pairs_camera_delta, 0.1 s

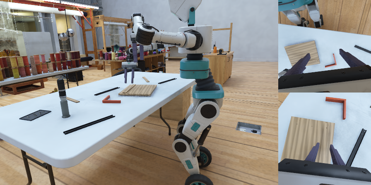R -85 -89 1568, -5 100 -7, -97 -3 25, 46. L -1 -222 1254, 5 96 27, -30 27 -92, 128. Base. Camera 409, -5 -96 -26

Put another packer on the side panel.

R: position x=+1 y=-14 z=+1 rotation rx=+0.0 ry=-0.1 rz=-0.2 | L: position x=+0 y=+0 z=+0
